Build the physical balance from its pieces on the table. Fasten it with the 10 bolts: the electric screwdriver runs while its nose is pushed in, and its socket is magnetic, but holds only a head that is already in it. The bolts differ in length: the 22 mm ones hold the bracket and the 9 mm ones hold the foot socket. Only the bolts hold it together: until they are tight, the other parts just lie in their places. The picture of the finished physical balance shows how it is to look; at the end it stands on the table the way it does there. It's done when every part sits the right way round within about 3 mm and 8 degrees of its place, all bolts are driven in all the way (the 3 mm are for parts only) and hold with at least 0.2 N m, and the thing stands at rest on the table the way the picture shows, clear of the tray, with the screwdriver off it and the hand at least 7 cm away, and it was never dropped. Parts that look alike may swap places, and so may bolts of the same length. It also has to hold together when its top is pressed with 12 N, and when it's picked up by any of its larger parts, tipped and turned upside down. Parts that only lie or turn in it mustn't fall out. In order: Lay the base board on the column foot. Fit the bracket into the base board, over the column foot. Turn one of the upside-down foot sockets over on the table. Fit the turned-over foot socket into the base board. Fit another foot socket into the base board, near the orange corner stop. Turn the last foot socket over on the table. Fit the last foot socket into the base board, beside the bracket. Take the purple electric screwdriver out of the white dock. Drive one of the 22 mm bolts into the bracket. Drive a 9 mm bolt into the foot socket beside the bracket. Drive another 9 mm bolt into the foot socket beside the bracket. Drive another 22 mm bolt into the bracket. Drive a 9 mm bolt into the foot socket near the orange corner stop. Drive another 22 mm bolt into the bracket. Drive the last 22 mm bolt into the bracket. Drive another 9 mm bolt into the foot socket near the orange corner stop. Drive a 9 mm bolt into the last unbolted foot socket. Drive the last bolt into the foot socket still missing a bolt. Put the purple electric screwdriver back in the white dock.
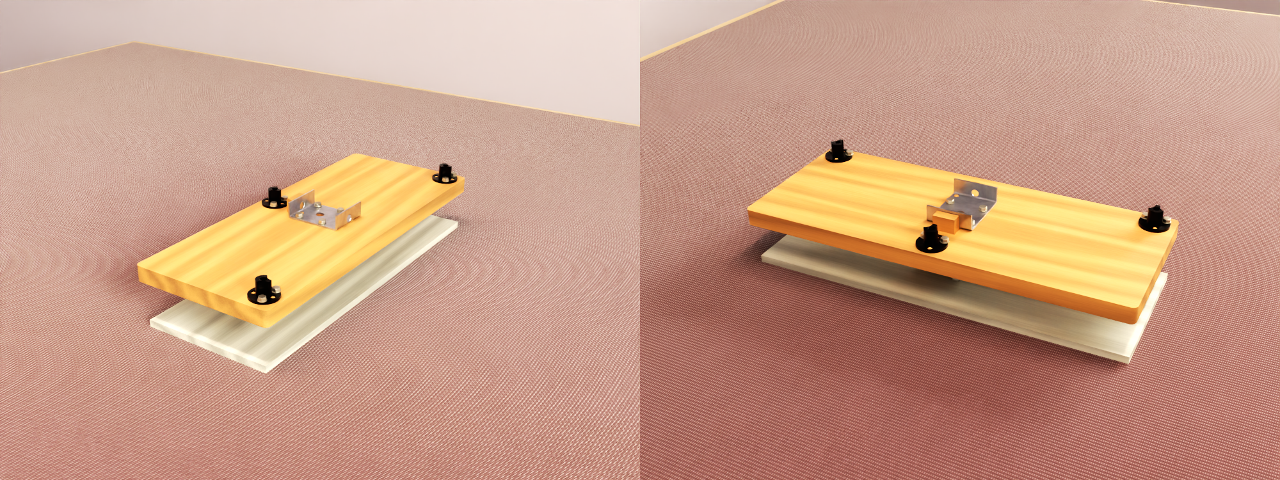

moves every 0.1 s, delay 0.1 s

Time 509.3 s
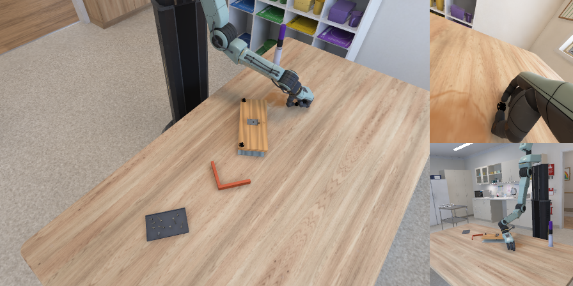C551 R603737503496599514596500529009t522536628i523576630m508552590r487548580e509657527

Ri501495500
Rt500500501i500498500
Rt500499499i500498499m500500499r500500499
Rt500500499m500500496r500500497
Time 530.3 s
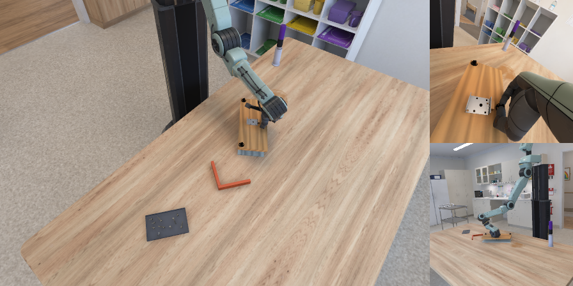C551 R556723459488599508546499589000t523543628i525567630m508553583r487549573e511646496

Rt499499500i499502500m500499501r500500502
Rt499494500i498508500m500499504r500500504
Rt499490502i498512500m500499506r500499506
Ri499511500m500500505
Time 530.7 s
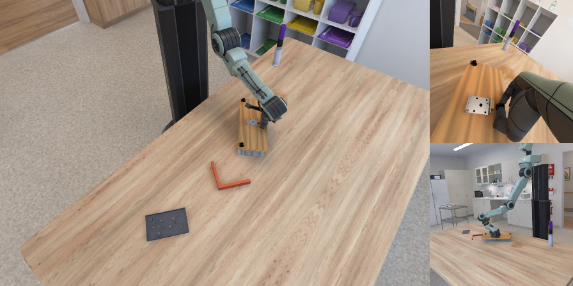C551 R556724459488599508546499589005t522538628i524574630m508552586r487549577e511646496

Rt500494501i499507500
Rt500495501m500500501r500500501
hold
hold
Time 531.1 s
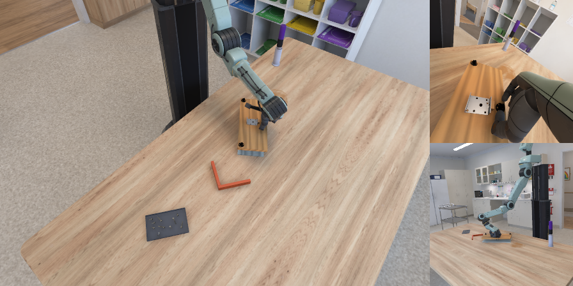C551 R556724459488599508545499589015t522532628i523580630m508552589r487548580e511646497

hold
hold
hold
Rt500500501
hold
Rt500501500
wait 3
R500499500
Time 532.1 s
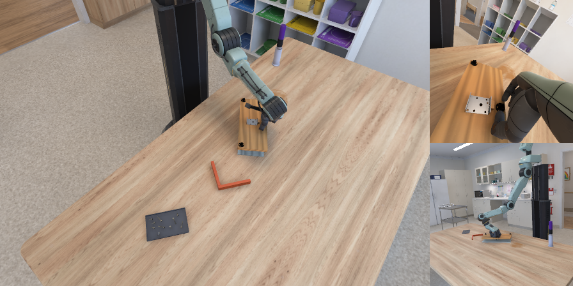C551 R556724459488599508546499589015t522532628i523580630m508552589r487548580e511646496

R500493500
R501487500
R503485502499500499500
R508487504
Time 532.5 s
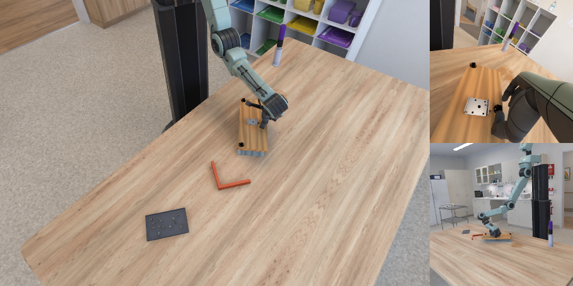C551 R557719459488599507545499589015t522532629i523580630m508552589r487548580e510647498

R516491507499500497500
R525494510498500495500
R532498515497500494500
R537500517496500492500
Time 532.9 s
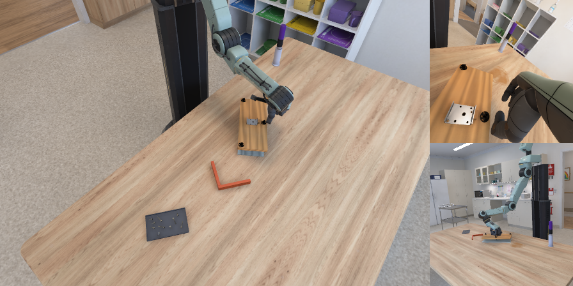C551 R567716464494600504545499589015t522532629i523580630m508552589r487548580e512649502

R538500518496500492500
R537498516496500492500
R532499513497500493500
R523500510498500494500
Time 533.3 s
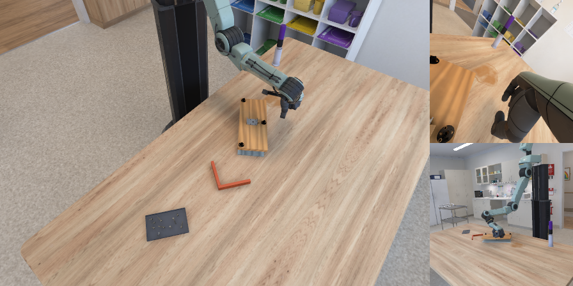C551 R583716471505600498545500589015t522533629i523580630m508552589r487548580e515650507

R512500505
hold
R500500500
hold
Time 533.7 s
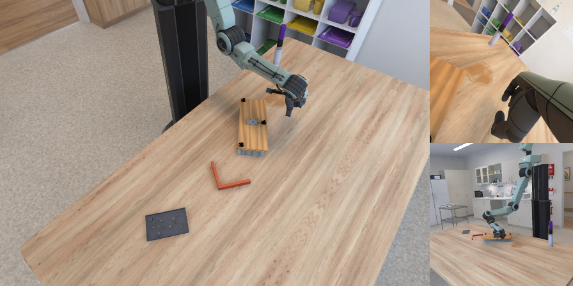C551 R586716472508600497545499589015t522533629i523580630m508552589r487548580e516650508

hold
hold
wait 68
R501500501 B500500505
R505500506499499500500 B500500516
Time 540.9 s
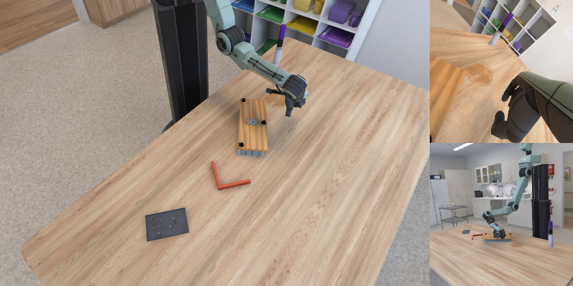C551 R587716473508600497545499589015t522533629i523580630m508552589r487548580e516650508

R510500514499497500500 B500500530
R514500520500495500500 B500500541
R515500522500495500500 B500500550
R512500519500496500500 B500500555
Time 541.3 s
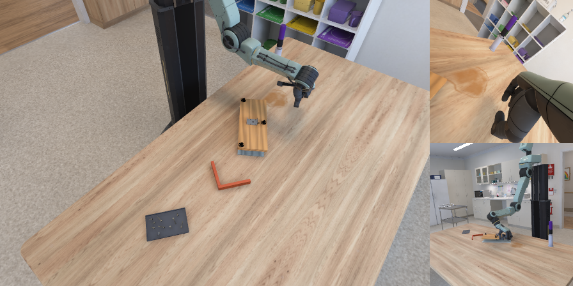C551 R601716495509600498528499596015t522533629i523580630m508552589r487548580e524650517

R507500514500497500500 B500500557
R504499509500498500500 B500500556
R501499502 B500500551
R498500495 B500500543
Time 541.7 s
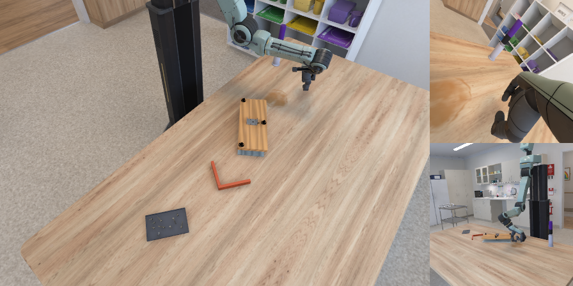C551 R613716522508600499508500600015t522533629i523581630m508552589r487548580e533650528

R496500488501502500500 B500500533
R494500481501504500500 B500500520
R493499476500505499500 B500500508
R492500475500505499500
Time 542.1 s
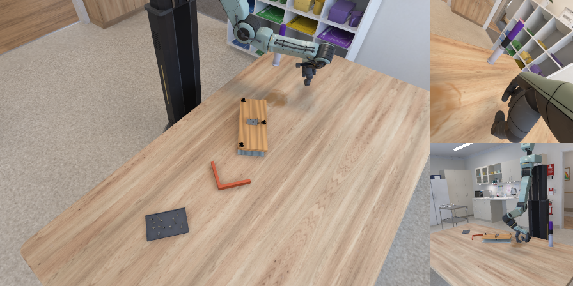C551 R613716524509600500507499600015t522533629i523581630m508552589r487548580e534650529

R493500480500504500500
R496500488
R499500495500501500500
hold
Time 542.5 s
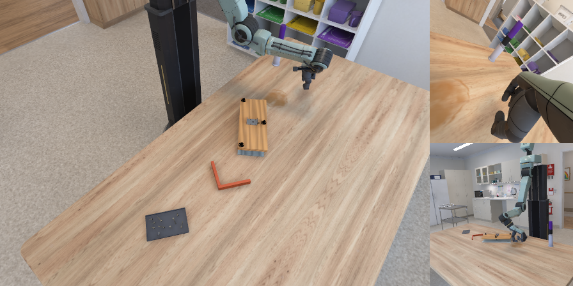C551 R611716518509600500511499599015t522533629i523581630m508552589r487548580e532650527

hold
hold
hold
hold
hold
